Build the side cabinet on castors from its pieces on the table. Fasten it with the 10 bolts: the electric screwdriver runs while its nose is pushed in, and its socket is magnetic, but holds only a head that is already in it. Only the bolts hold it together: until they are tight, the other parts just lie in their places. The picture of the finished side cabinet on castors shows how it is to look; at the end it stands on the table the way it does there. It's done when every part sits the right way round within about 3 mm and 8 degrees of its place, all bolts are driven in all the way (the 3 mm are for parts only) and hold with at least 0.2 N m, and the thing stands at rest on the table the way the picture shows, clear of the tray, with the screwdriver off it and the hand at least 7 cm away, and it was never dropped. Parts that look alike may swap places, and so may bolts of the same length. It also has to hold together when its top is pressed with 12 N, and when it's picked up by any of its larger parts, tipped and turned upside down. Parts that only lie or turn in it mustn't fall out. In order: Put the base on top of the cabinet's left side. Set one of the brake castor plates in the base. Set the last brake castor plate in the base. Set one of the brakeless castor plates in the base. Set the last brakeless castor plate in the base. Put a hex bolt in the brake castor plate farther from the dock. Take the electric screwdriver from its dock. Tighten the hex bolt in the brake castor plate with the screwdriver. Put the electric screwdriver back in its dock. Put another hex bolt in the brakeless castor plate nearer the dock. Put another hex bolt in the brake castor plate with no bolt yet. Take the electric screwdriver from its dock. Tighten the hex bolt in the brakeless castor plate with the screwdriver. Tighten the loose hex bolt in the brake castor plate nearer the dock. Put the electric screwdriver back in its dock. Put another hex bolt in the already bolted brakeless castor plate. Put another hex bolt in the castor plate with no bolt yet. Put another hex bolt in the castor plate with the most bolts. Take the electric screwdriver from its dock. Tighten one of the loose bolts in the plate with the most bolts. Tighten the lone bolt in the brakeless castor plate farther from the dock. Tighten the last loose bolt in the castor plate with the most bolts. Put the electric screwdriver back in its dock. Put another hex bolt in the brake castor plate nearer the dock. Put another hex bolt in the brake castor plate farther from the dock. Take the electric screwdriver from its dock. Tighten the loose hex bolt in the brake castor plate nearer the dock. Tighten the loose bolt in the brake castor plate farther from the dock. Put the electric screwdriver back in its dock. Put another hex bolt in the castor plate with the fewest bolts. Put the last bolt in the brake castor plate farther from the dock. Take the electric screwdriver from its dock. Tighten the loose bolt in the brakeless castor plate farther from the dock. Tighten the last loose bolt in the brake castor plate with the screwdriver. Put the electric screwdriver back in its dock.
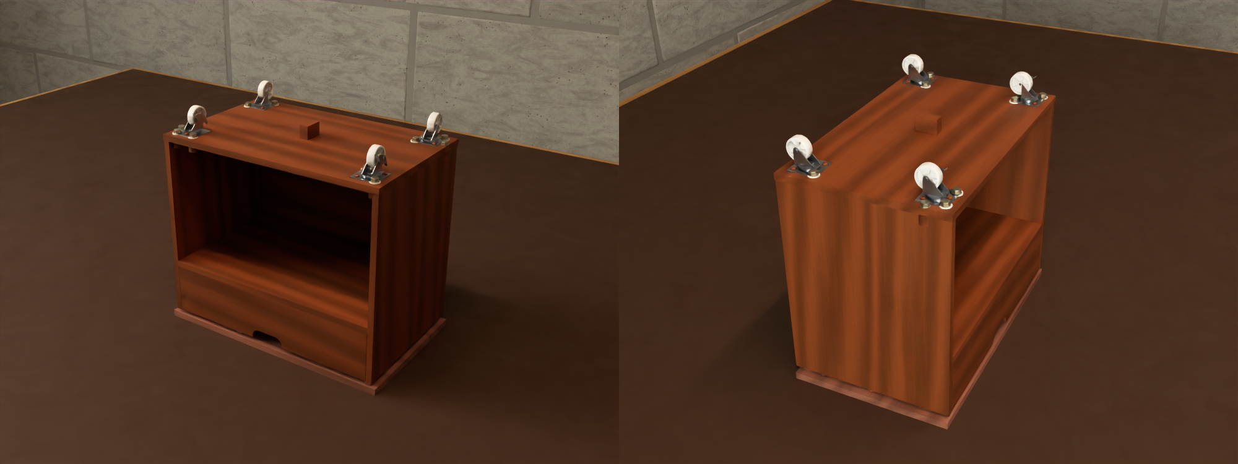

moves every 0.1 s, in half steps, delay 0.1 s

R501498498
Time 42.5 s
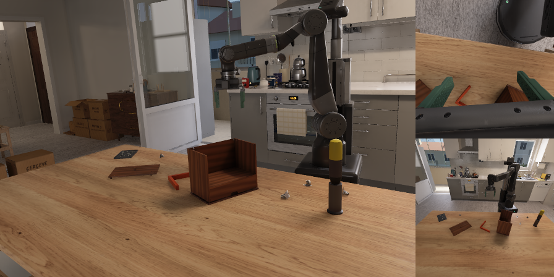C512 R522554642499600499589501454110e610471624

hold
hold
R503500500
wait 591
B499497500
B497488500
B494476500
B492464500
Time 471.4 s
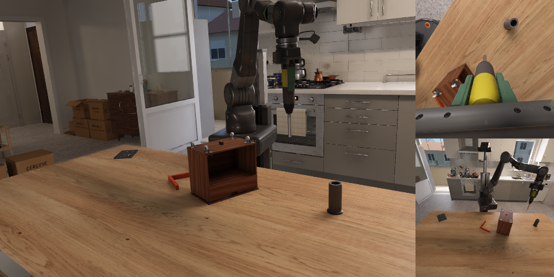C512 R561527535500600500507500400037e548444623

R429482579500526500500
R427484580500526500500
R427486580500526503500
R427488580500526503500
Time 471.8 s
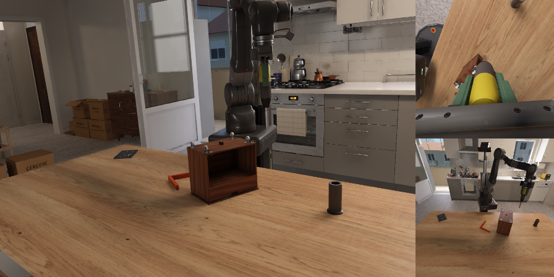C512 R545523551500600500487500401037e541438640

R429492579500526500500
R428498576500528500500
R432504571500526500500
R440510565502522501500
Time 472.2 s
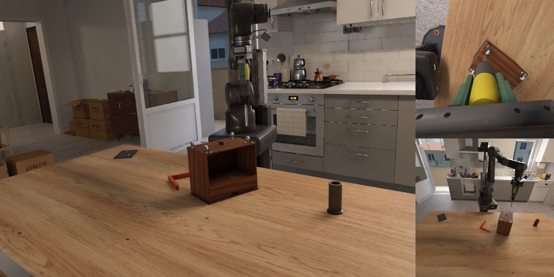C512 R530522568500600500467500406037e536435656

R451516553502518501500
R462520539500516500500
R476522524500510500500
R487520513
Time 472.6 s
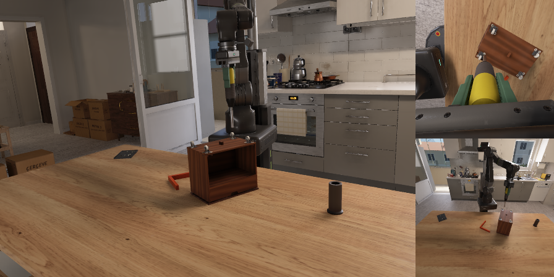C512 R518526580500600500453500412037e535434664

R495510504
R499502502
hold
hold
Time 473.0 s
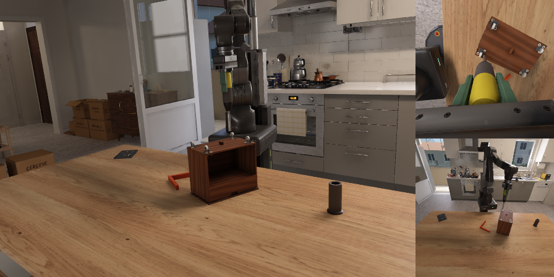C512 R517529582500600500452500412037e534434664

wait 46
R503498500
R507498498
R508500496
R508500496
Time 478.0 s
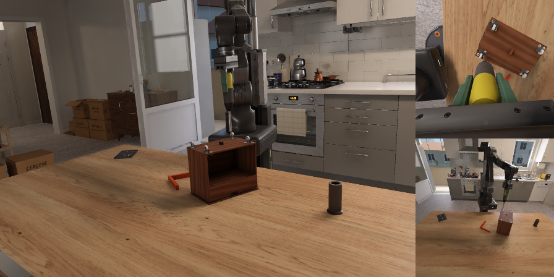C512 R518530581500600500452500412037e534434664

R508500496
R505502496
R504506498
R500506500
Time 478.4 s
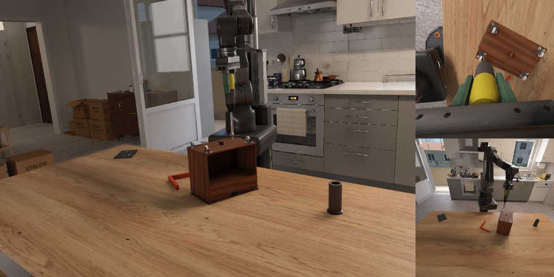C512 R519531580500600500452500412037e535434663

R499506502
R499506502
R502506501
R502504501
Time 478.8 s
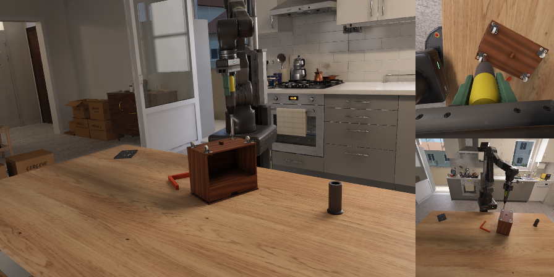C512 R519533580500600500452500412037e535434662

R499504502
R499502502
R499502502
hold
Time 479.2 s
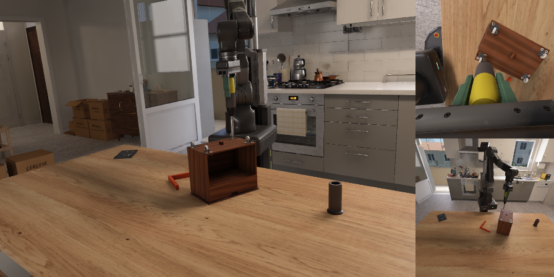C512 R519534580500600500452500412037e535434661

hold
R499498502
hold
hold
R502498501
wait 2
R499498502
R499500502
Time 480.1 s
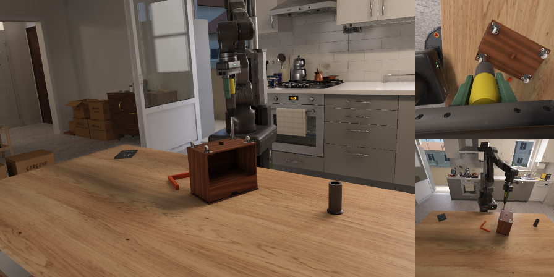C512 R519535580500600500452500412037e535434661

R500500503
hold
R500498503
hold
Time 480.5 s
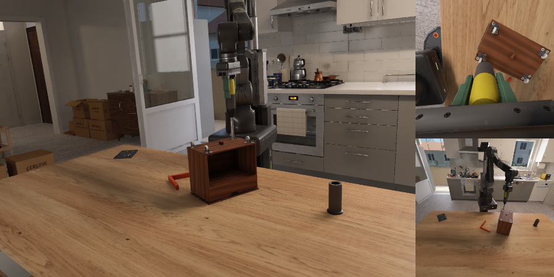C512 R519535580500600500452500412037e535434661

hold
R500498503
hold
hold
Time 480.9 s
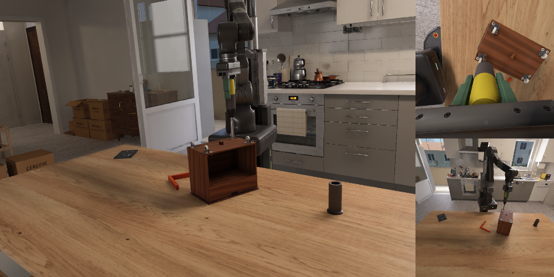C512 R519536580500600500452500412037e535434661

hold
hold
hold
R500502503
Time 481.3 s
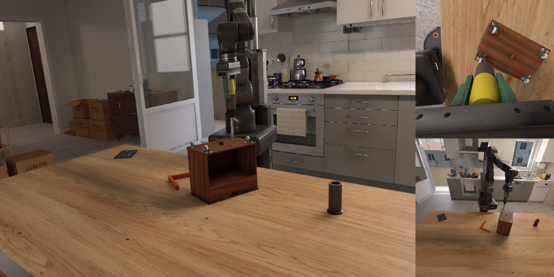C512 R519536580500600500452500412037e535434661

R500504500
R500506500
hold
hold
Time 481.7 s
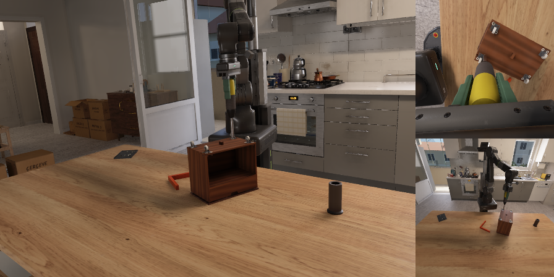C512 R519536580500600500452500412037e535434660

hold
hold
R500504500
hold
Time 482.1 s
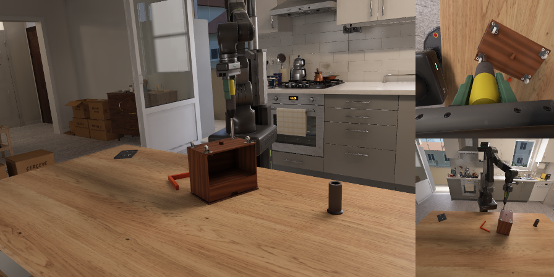C512 R519536580500600500452500412037e535434660

hold
hold
R500504500
hold
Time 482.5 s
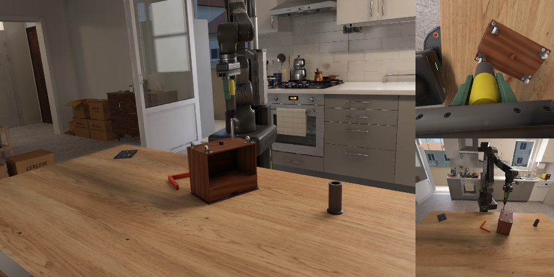C512 R519536580500600500452500412037e535434660

hold
R499504502
hold
hold
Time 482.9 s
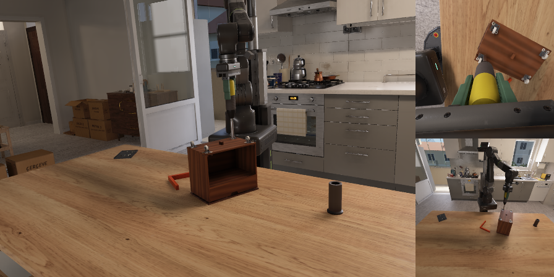C512 R519536580500600500452500412037e535434660

R502504501
hold
R500506500
hold
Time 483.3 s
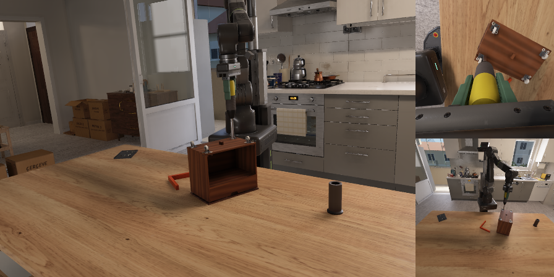C512 R519537580500600500452500412037e535434660

hold
hold
hold
hold
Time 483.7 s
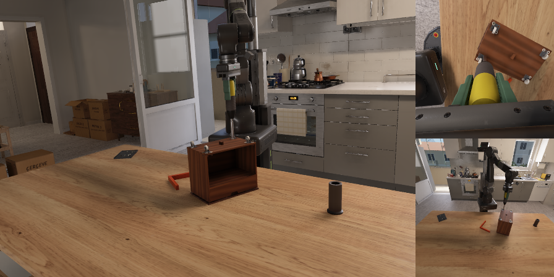C512 R519537580500600500452500412037e535435659

R500506503
hold
hold
R500504500
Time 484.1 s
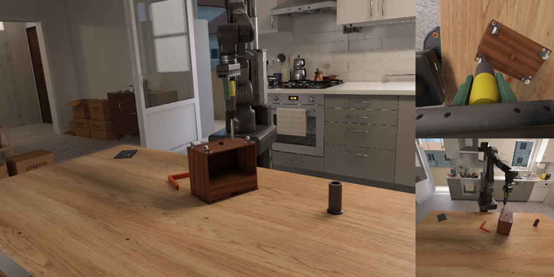C512 R519537580500600500452500412037e535434660

hold
hold
R499506502
hold
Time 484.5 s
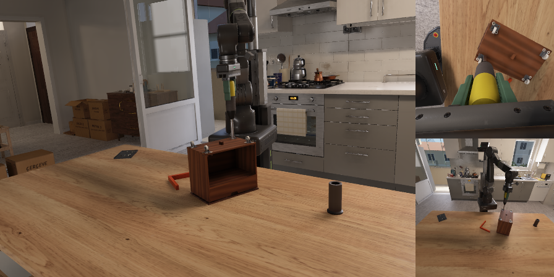C512 R519537580500600500452500412037e535435659

hold
hold
hold
R502506501
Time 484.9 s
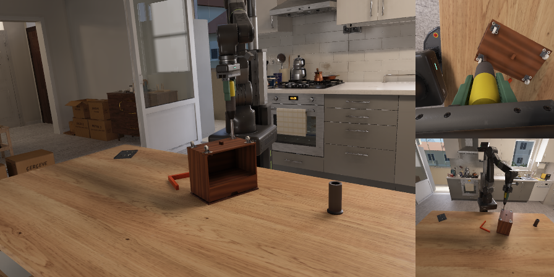C512 R519537580500600500452500412037e535435659

hold
hold
hold
hold
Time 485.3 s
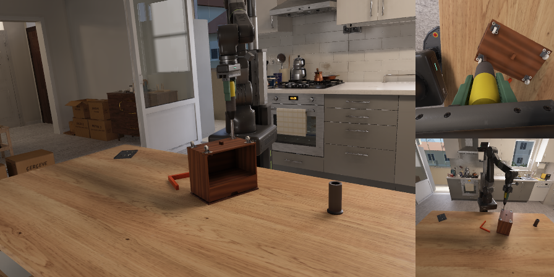C512 R519537580499600500452500412037e535435659

hold
R499506502
hold
hold
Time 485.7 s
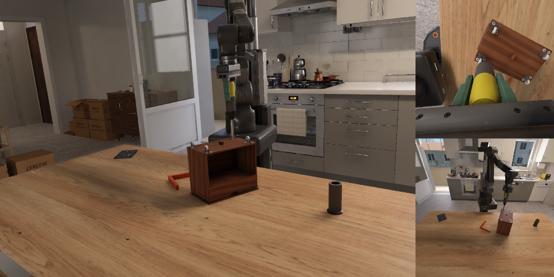C512 R519538580500600500452500412037e535435659

hold
hold
hold
hold
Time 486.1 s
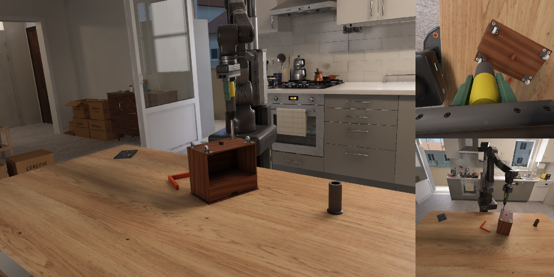C512 R519538580500600500452500412037e535435659

R500504500
R500502500
R500498503500498500500
R500496503500494500500
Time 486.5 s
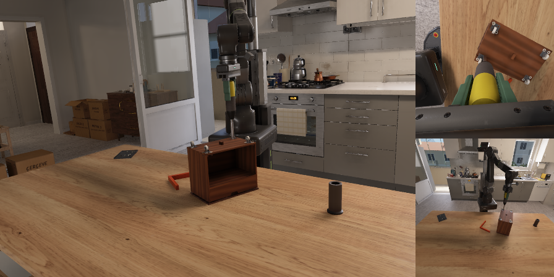C512 R519537580500600500452500412037e535435659

R499498502501494498500
R500498500503494500500
hold
R500498503500498500500
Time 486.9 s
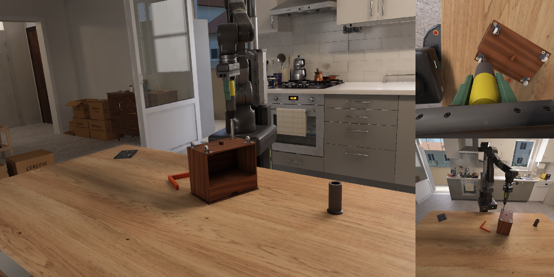C512 R519537580500600501456500410037e535435659

hold
R499496502
hold
hold
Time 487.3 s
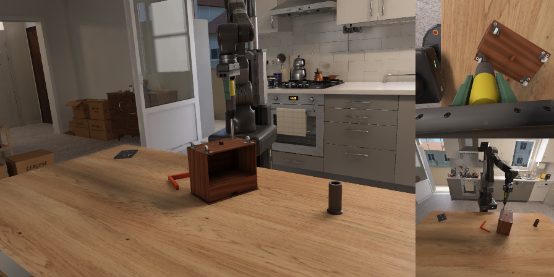C512 R519537580500600500456500410037e535435660

R502494501
hold
hold
R499492502
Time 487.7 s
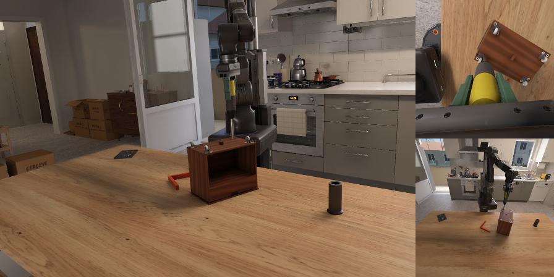C512 R519537580499600500456500410037e535435660

hold
hold
R500496503
R500494500
R500494500
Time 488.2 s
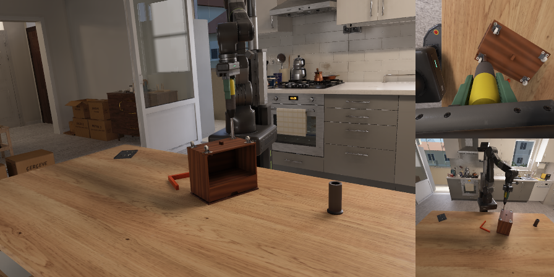C512 R519536580500600501456500410037e535434660

hold
hold
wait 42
R499486502
R499466502
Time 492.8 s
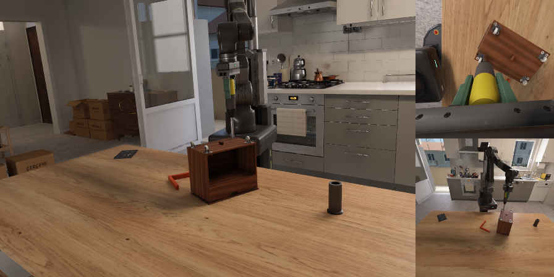C512 R519535580500600501456500410037e535434660

R513456487500502500500
R532456462500504500500
R546468444500504500500
R549484440500506500500
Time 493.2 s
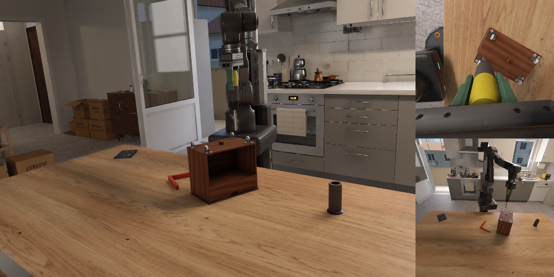C512 R524527574500600501455500411037e535434660

R543498447
R535508459499504502500
R521512473
R510512487
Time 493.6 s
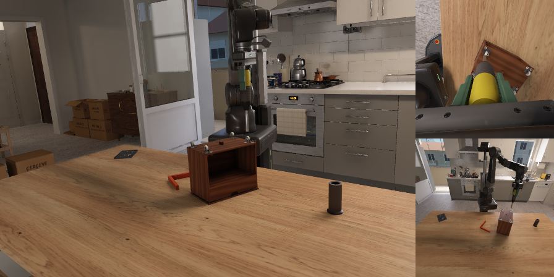C512 R533528563499600501452500412037e537436650

R502508497
hold
hold
hold
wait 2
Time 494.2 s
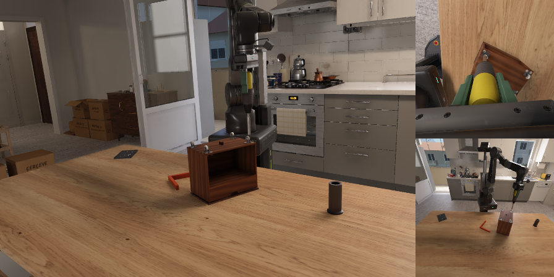C512 R533530562499600501452500412037e537436647

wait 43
R503496500
R506498499
R508498499
R508498499
R508500499
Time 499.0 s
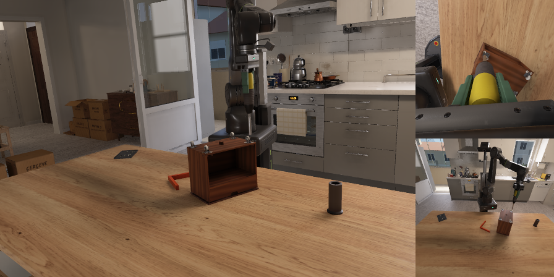C512 R535530562499600501452500412037e537436647

R507500498
R506502499
R503504500
R500506503
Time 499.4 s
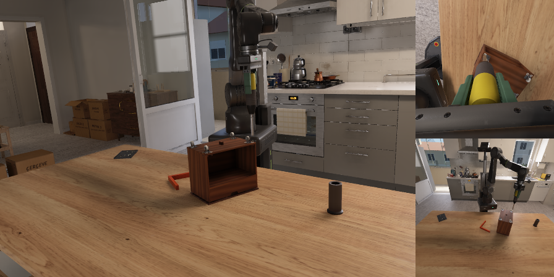C512 R536531561499600501452500412037e538436646

R499506504
R499506502
R499506502
R499504502
